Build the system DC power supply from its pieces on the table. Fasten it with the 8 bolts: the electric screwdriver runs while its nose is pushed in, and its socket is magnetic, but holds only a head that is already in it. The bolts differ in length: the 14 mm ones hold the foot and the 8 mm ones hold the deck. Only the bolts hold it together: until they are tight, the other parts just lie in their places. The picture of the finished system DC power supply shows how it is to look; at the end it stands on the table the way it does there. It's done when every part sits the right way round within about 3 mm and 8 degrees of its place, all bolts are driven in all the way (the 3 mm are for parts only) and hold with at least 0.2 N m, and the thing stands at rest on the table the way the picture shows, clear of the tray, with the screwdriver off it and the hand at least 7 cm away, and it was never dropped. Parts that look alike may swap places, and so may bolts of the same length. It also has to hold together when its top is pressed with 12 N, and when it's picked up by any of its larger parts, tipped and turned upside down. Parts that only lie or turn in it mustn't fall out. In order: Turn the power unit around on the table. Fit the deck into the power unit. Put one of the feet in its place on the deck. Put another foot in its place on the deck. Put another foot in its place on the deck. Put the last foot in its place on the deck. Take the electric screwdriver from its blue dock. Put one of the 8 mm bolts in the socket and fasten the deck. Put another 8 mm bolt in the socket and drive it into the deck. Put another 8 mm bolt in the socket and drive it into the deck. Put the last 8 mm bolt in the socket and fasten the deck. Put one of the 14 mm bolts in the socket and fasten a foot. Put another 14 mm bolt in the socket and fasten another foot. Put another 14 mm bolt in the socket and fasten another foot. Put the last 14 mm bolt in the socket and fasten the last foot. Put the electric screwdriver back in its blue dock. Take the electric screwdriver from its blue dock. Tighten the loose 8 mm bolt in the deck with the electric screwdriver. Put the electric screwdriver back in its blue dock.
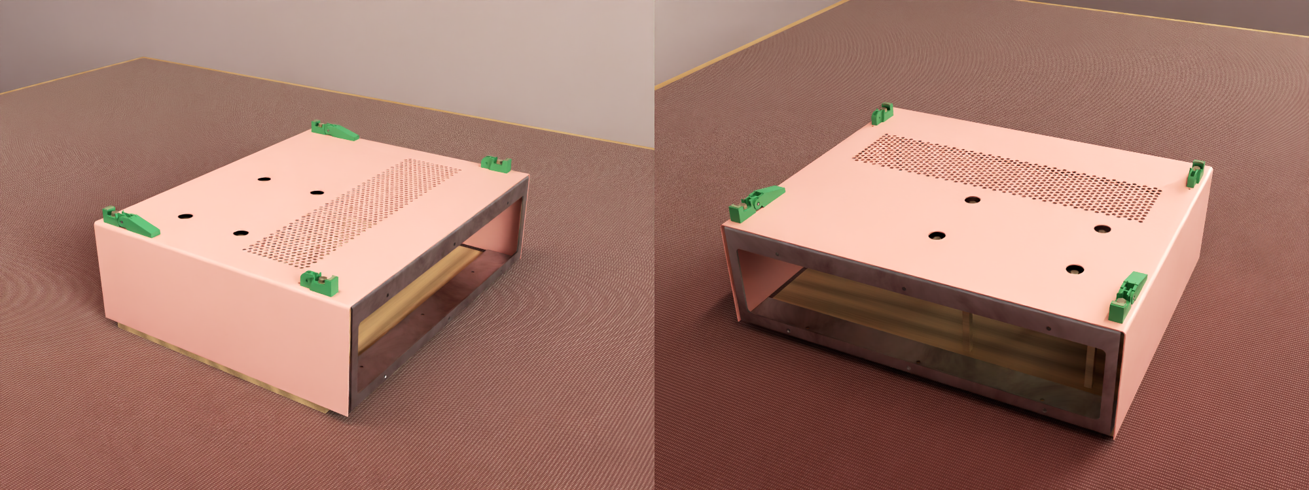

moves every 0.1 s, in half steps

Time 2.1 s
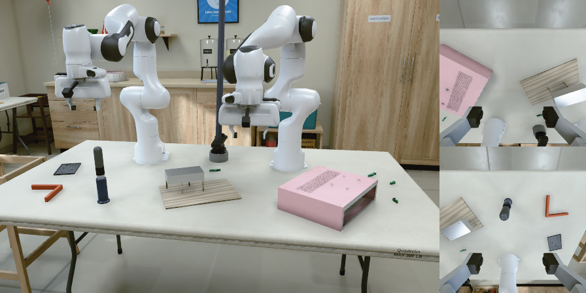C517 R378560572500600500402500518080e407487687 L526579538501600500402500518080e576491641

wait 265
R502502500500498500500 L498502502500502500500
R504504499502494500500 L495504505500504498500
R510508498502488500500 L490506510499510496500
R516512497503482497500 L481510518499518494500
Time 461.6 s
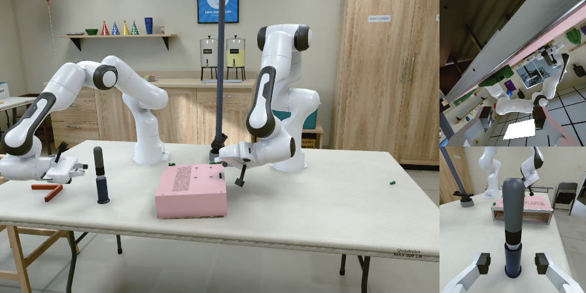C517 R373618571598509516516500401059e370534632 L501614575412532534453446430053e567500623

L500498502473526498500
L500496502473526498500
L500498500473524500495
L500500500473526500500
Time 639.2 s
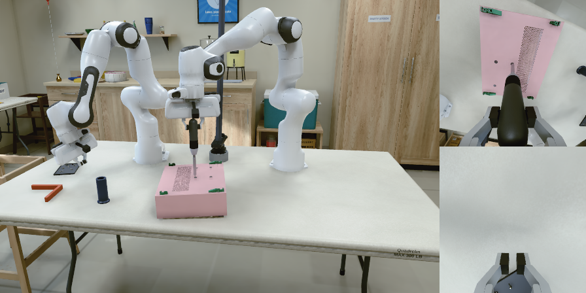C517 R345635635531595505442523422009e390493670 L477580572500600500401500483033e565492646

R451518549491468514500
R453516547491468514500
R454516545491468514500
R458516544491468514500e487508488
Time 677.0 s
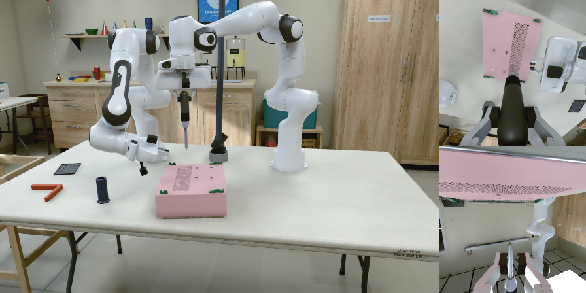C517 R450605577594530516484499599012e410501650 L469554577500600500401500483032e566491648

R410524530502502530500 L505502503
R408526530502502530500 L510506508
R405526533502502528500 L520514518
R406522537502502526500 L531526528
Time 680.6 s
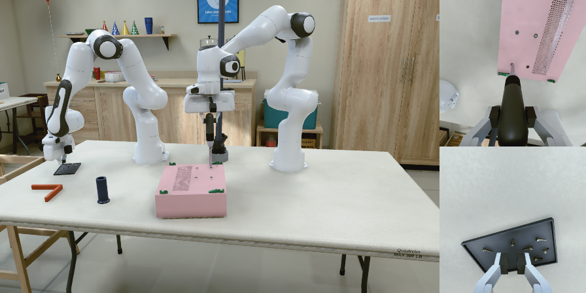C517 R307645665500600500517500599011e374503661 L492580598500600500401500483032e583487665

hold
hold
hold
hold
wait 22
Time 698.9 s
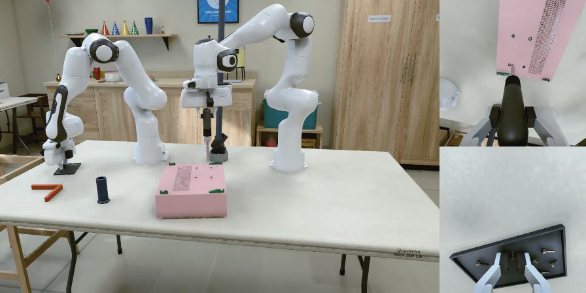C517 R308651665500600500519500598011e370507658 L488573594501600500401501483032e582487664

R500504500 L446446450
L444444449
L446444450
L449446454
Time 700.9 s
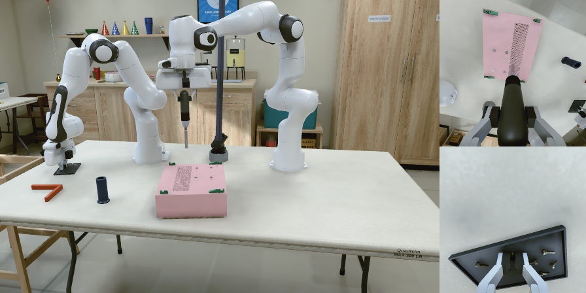C517 R308651665500600500519500598006e369507658 L469554577500600500401500483032e566491648

R503488497
R505488497
R509494496
R513500495
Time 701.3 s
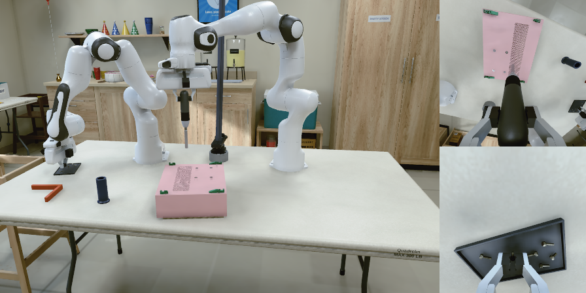C517 R309649664500600500519500598006e372506659 L469554577500600500401500483032e566491647

R511506496
R503508497
R500508500
R498506502500500500515
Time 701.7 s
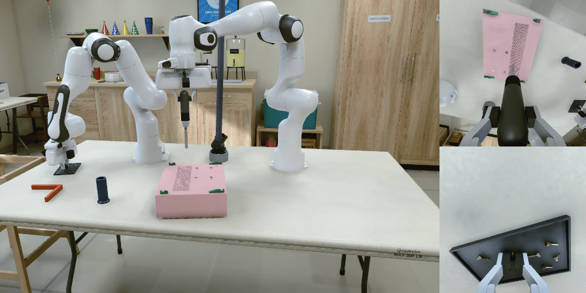C517 R310651664500600500519500598006e371506658 L469554577500600500401500483032e566491648

R500504500500500500505
hold
hold
hold
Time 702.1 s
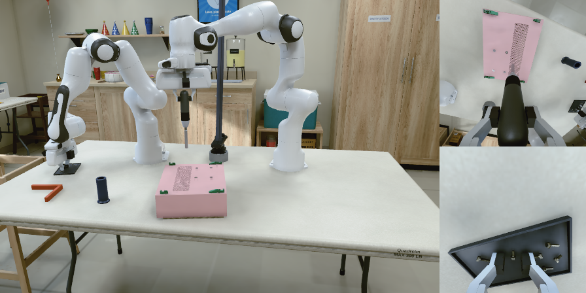C517 R310651664500600500519500598021e371507658 L469554577500600500401500483032e566491648

hold
hold
hold
hold
R500496500
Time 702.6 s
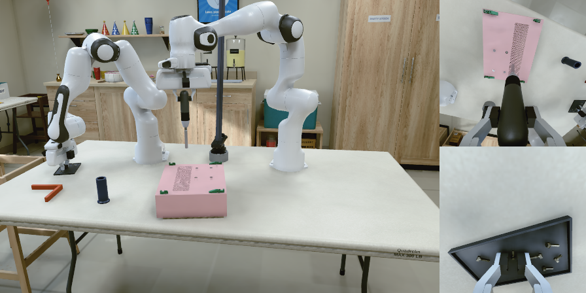C517 R310651664500600500519500598011e371507658 L469554577500600500401500483032e566491647

R498490500
R494486499500500500503
R490486500
R488488503
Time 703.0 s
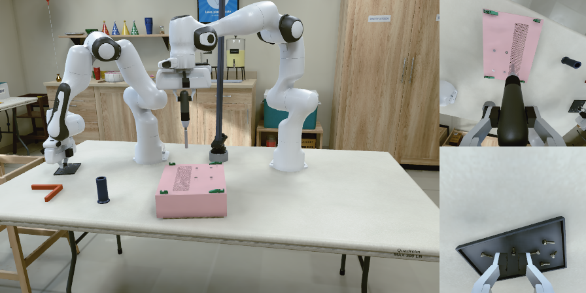C517 R309648664500600500519500598014e372505659 L469554577500600500401500483032e566491647

R488490503500500500496
R490494502
hold
hold
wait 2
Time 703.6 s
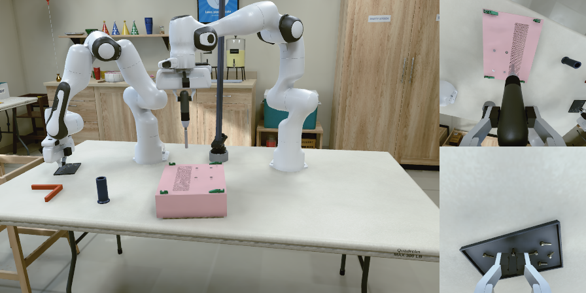C517 R307647664500600500519500598009e372505659 L469554577500600500401500483032e566491648

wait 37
R500500500500500500503
R500504500500500500503
R500508502500500500503
R500514502500500500503
R500514502500500500496
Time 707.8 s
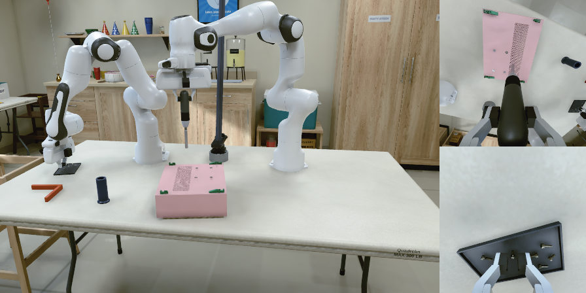C517 R307649665500600500519500598012e371506659 L469554577500600500401500483032e566491648

R500512502
R498506500
R500504498
R500504500
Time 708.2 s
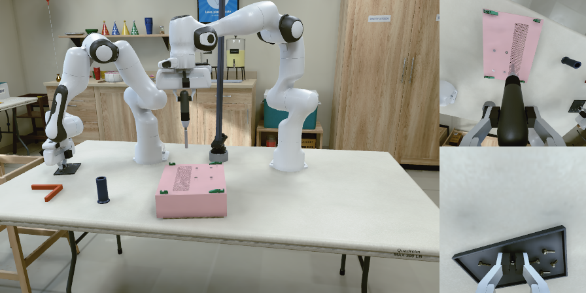C517 R307651665500600500519500598007e370507658 L469554577500600500401500483032e566491648

hold
R500504502
hold
hold
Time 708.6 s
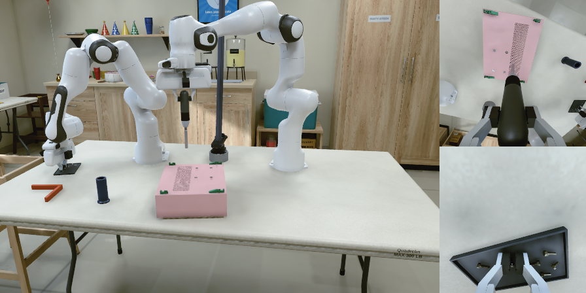C517 R307651665500600500519500598007e369508658 L469554577500600500401500483032e566491648

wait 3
R500500498500500500493
hold
R500500500
hold
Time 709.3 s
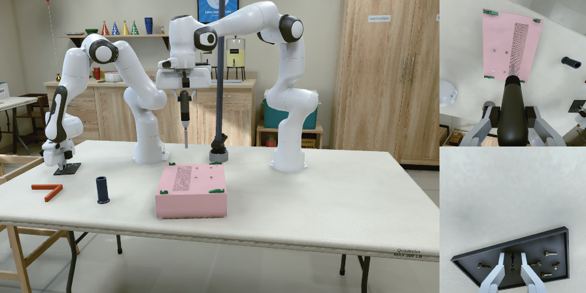C517 R307651665500600500519500598002e369508658 L469554577500600500401500483032e566491647

hold
hold
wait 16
R500494500
R500484500
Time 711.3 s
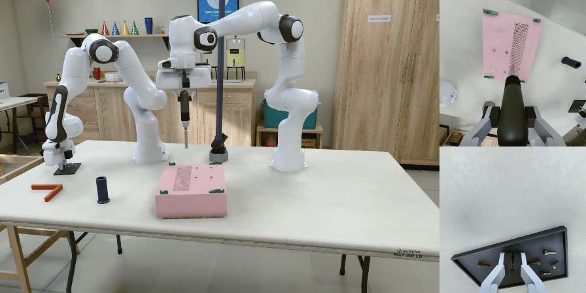C517 R307651665500600500519500598002e370507658 L469554577500600500401500483032e566491647

R507472492500498498500
R522462477502496491500
R540460457503496483500
R554464437503494477500
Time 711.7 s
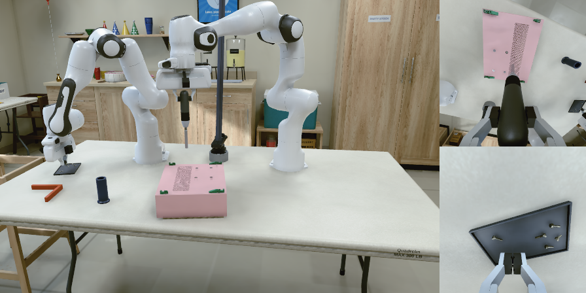C517 R313643658508600501516498599002e377502660 L469554577501600500401500483032e566491647

R562470427505492474500
R568472424505492474500
R572474425503494475500
R571472423501494475500
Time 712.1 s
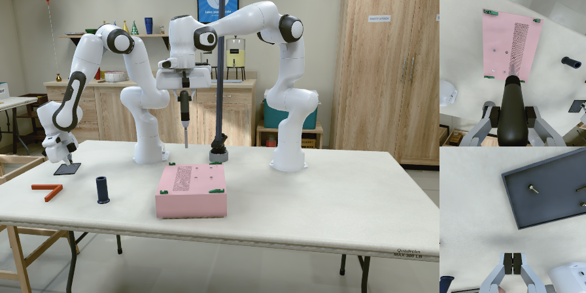C517 R328637642526596505510492599002e386498662 L469554577501600500401500483032e566491647

R573474423501494477500 L500498500
R576476426500496480500
R579478430500496480500
R579476432500494480500
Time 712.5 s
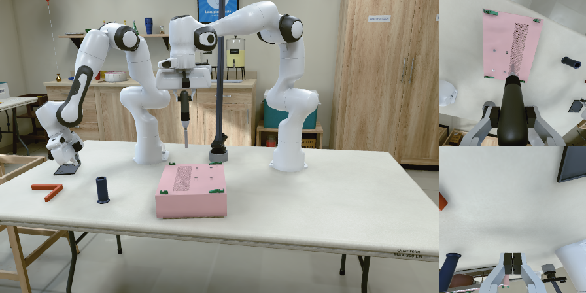C517 R344632627539592507505490599002e391495664 L469554577500600500401500483032e566491647

R582478435500494480500
R585480437500496482500
R589482440500496482500
R590480442500496482500
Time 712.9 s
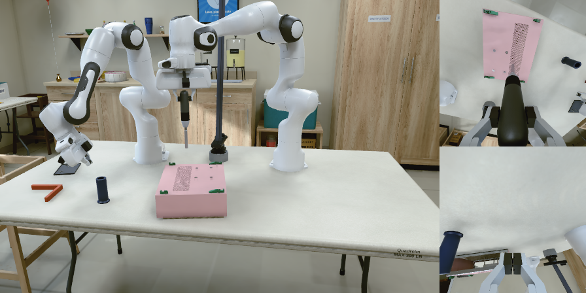C517 R363628614551586510500489599002e394494664 L469554577500600500401500483032e566491647

R590480444498496480500
R589480446498496480500
R591480450500498482500
R594480451500498482500
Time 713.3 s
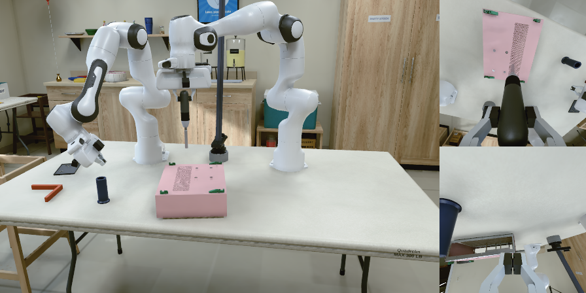C517 R382623603561578511497488599002e398494663 L469554577500600500401500483032e566491647

R594478453498496480500
R596478459498496480500
R596478461498498480500
R598478461499498478500
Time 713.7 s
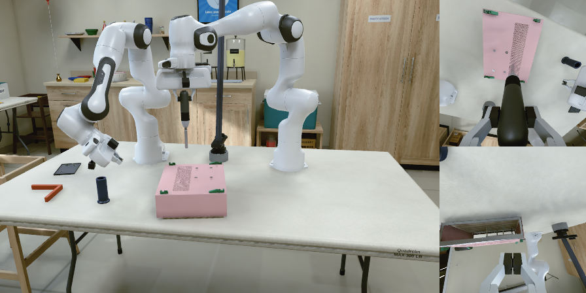C517 R403618594571569512492490599002e402495661 L469554577500600500401500483032e566491647

R598478462499496478500
R599478466497496478500
R599478466497498476500
R597478465498498474500
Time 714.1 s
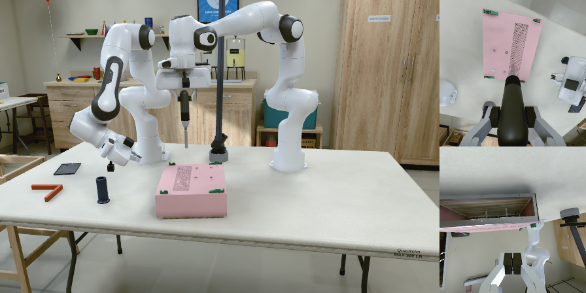C517 R421614588580559514488492599002e405496658 L469554577500600500401500483032e566491647

R599478464498498474500
R599478464498498472500e522516471
R599480466498498470500
R595480465497498468500
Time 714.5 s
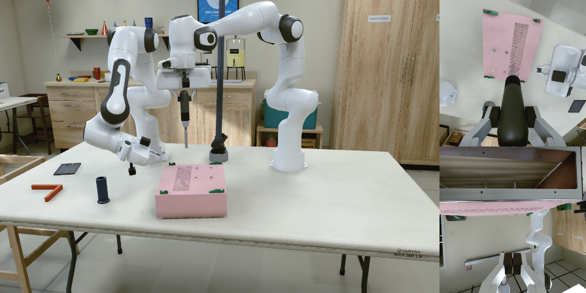C517 R445609580590540516484496599002e409499652 L469554577500600500401500483032e566491647

R587480469498498470500
R573484478496500474500
R563490487496502482500
R554494496
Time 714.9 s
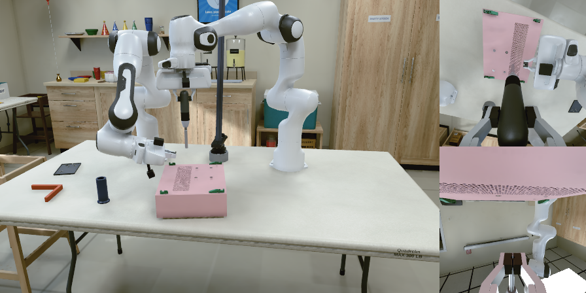C517 R461606576595526517483500598002e412503647 L469554577500600500401500483032e566491648

R548494504
R536494505
R524498505
R511500502
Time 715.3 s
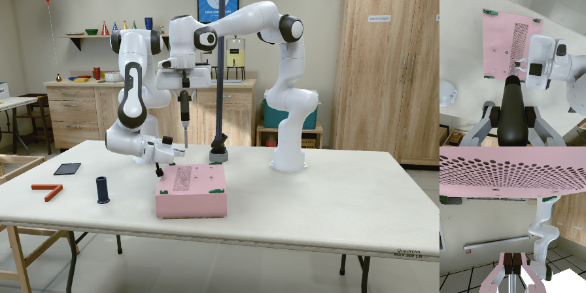C517 R468605577595526516483500599002e414502648 L469554577500600500401500483032e566491647

hold
hold
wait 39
R502498502
R509496502
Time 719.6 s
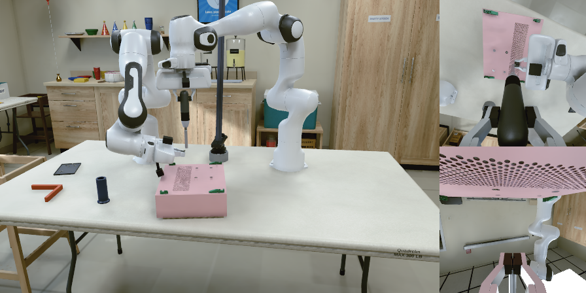C517 R468605577595525516483500599002e414502648 L469554577500600500401500483032e566491647

R513492501
R510488500
R504484499
R502486500
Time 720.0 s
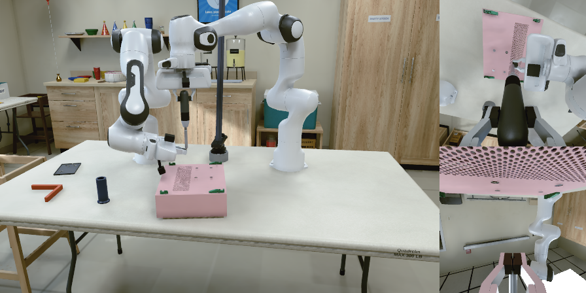C517 R469603577595526516483500599002e415501650 L469553577500600500401500483032e566491647

R500486500
R500486500
R500484500
R500484500
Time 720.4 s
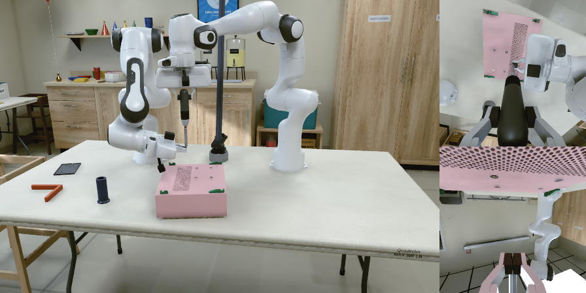C517 R469601577595526516484500599002e415500651 L469552577500600500401500483032e566491648

R500486498
R502488498
R502492500
R500496502
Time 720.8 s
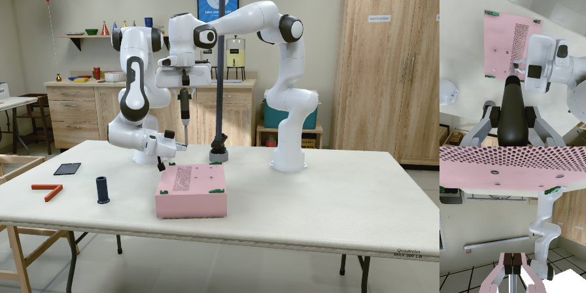C517 R469600577595526516484500599002e414499652 L469552577501600500401501483032e566491647

R500502500
R502508500
R502510500
R500508502
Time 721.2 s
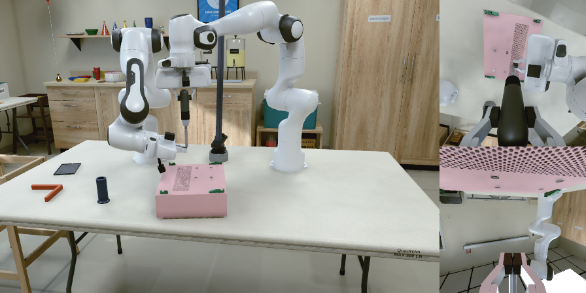C517 R470601577595526516483501599002e415500651 L470553577501600500401501483032e566491647

hold
R500502500
hold
R500500500
hold
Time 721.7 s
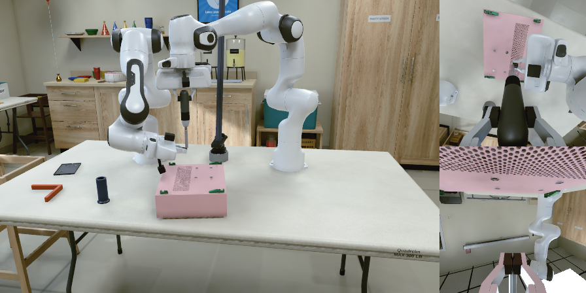C517 R469602577595526516483500599002e415501650 L469554577501600500401501483032e566491647

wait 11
R500500500502500500514
R500500500502500500510
hold
hold
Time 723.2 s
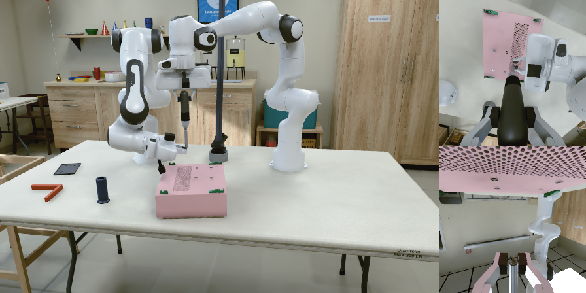C517 R469602577595525516483500599012e415501650 L469554577500600500401500483032e566491647

hold
R494502499
R483502498
R464504493
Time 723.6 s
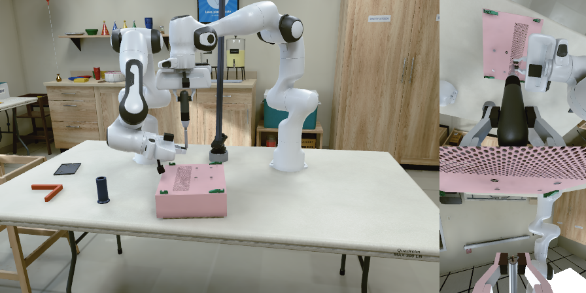C517 R468602577595525516483500599012e414501650 L469554577500600500401500483032e566491648

R447504491
R437506493500502502500
R438506499501504506500
R440510507505508513500
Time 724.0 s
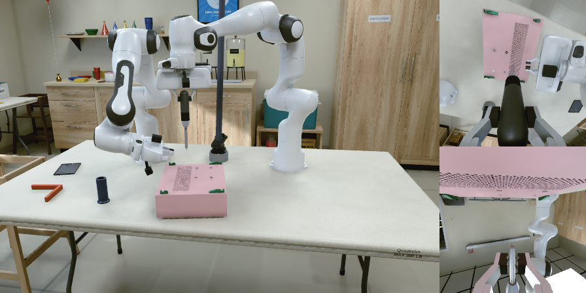C517 R457603576595526515484499599012e411501649 L469554577500600500401500483032e566491648

R445512518509512523500
R444516526512516528500 L504502499
R441518529513518530500 L512508497
R433522531515520530500 L525522495
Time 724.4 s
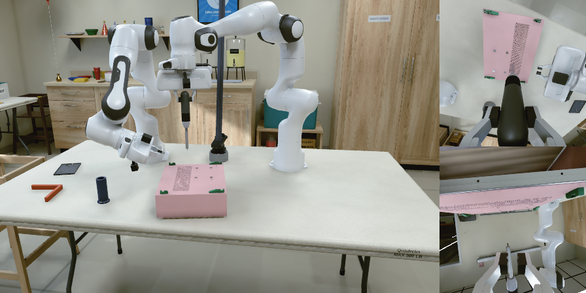C517 R443607581590543507497489599012e409496657 L470555577500600500401500483032e567491648

R427522532515520530500 L541538493
R421522533513518530500 L557552490
R415522535513518530500 L567560488
R410524538514518528500 L566560486
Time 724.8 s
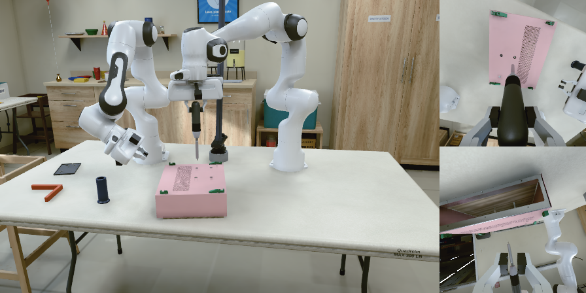C517 R426612588579561500516480597012e406492667 L482566575500600500401500483032e572489651

R406524541514518526500 L562556485
R406522541512516526500 L547546488
R405522541511514524500 L527538494
R405520543511514522500 L514528497
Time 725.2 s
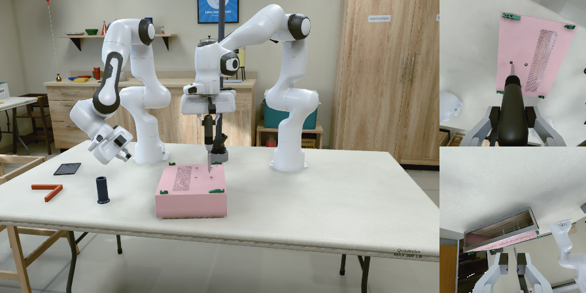C517 R406616597567574497532476592012e403490673 L492577572500600500401500483032e574489652

R403518545511514522503 L506520499
R407518545510512520500 L502512500
R410520546508512519500
R410518548508512519497
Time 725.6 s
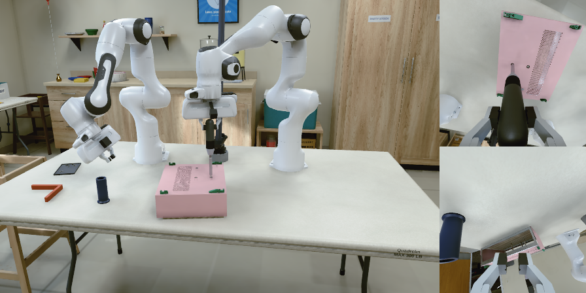C517 R388620605557582496543475587015e400490677 L493580572500600500401500483032e574489651

R410518548508512519500
R412518550508512517500
R414518555508510517500
R415518559508510517500
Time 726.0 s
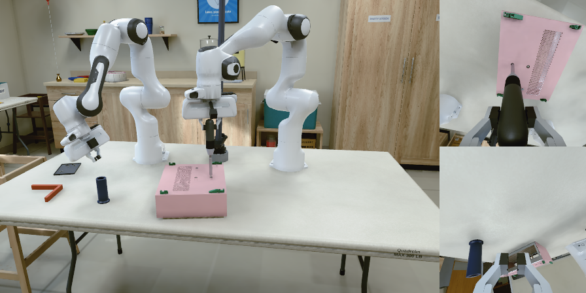C517 R369624616546589496554476581011e397490678 L492580572500600500401500483032e574489651

R415520561507512515500
R418520565507512515500
R420520566508510517500
R425520569508510517500
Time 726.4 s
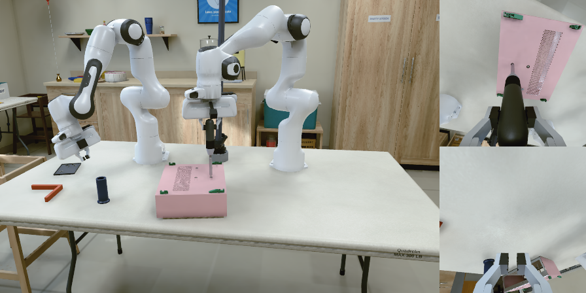C517 R349628631534594497564479574011e393490678 L493580572500600500401500483032e574489651

R428520573505510515500
R431520576505510515500
R433522580506512517500
R436522583506512517500
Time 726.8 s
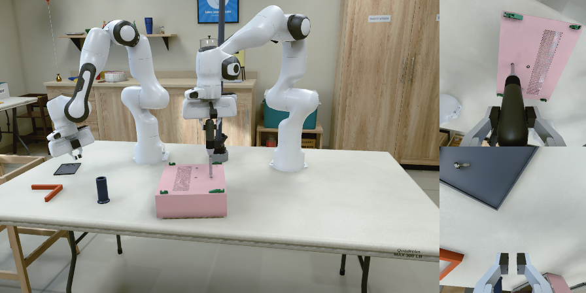C517 R336632645525597498571483569011e389491678 L493580572500600500401500483032e574489651

R438524585506512517500e478512476
R442526584506512517500
R446532583504514520500
R449534578502514520500
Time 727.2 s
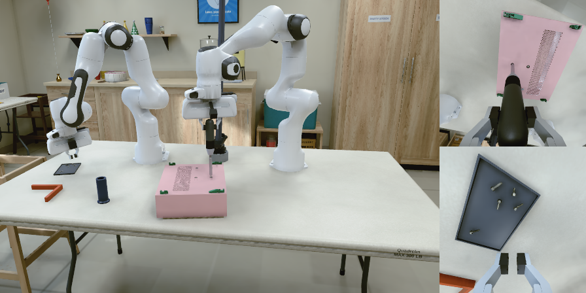C517 R323637664513599499578490561011e383495672 L493580572500600500401500483032e574489651

R456534569502512518500
R466528552503510514500
R481522535502508510500
R490512519
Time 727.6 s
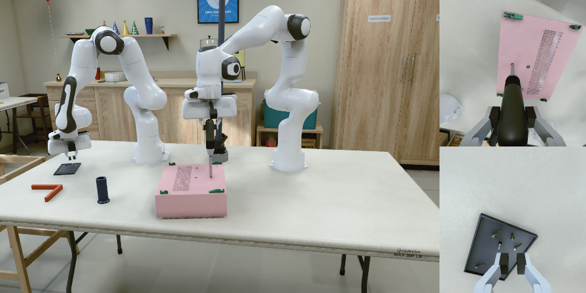C517 R315644677501600499584500554011e375499669 L493580572500600500401500483032e574489651

hold
hold
hold
hold
R500500500
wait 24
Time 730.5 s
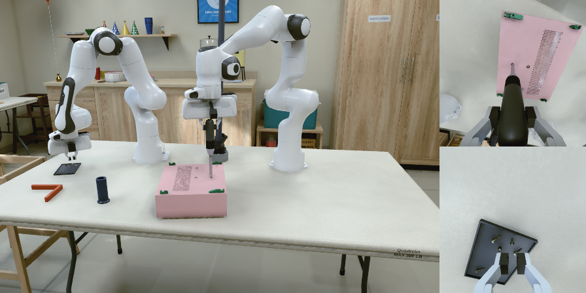C517 R314645678500600500584500554011e374500669 L493580572500600500401500483032e574489651

L500502500
L502506498
L503508497
L502506500
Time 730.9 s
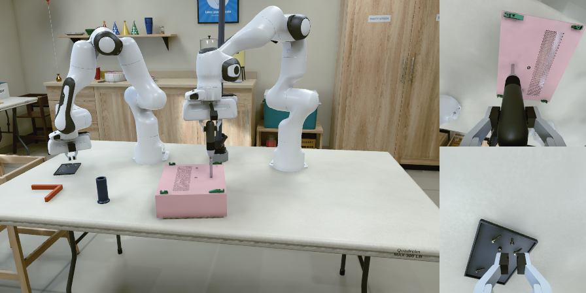C517 R314645678500600500584500554011e374500669 L493581572500600500401500483032e573489651

L500504500
hold
hold
hold
